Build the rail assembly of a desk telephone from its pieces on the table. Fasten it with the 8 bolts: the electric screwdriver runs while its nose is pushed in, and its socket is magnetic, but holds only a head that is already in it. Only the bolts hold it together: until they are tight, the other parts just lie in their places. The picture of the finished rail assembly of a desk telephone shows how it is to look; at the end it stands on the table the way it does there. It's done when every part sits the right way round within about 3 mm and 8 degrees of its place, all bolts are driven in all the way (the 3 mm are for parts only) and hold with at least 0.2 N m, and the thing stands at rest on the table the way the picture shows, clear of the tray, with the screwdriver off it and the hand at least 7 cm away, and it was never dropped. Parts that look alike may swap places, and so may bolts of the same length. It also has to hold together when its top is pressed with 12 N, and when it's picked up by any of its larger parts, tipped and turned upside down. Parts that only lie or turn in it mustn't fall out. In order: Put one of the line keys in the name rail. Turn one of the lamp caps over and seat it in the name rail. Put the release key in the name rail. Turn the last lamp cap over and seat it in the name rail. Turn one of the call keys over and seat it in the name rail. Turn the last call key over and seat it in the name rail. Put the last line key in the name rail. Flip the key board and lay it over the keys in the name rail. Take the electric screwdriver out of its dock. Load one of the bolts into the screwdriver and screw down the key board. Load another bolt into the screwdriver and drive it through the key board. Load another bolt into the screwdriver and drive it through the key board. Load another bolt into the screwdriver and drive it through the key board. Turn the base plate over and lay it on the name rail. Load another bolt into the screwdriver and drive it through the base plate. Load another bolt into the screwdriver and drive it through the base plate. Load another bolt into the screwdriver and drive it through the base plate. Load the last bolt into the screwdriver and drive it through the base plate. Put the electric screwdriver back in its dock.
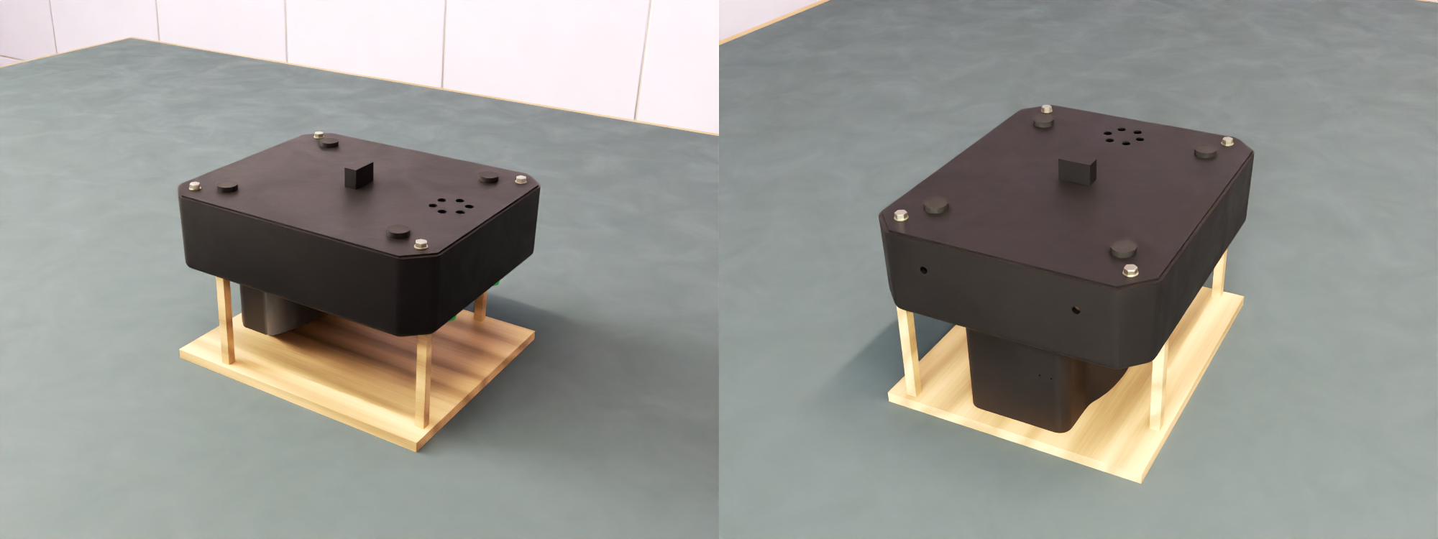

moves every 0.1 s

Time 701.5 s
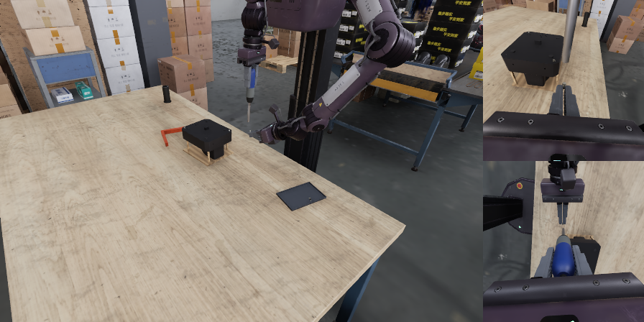C534 R509579495498600499442498419030e460474539 L510628495431541559565500576003e594532438

R506506496
R502507500500500499500
R501506501
R501503501
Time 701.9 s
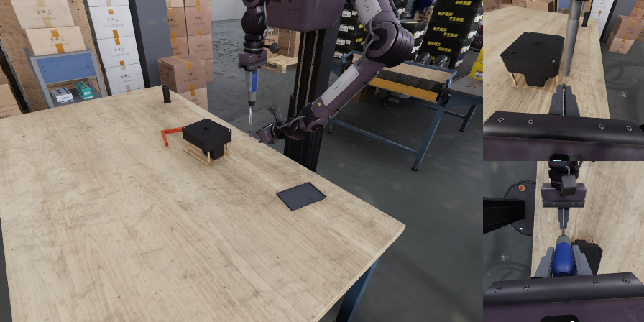C534 R510582495499600500442499419030e461476537 L509628495431541559565500576003e594532438

hold
hold
hold
hold
L500499501500500500490
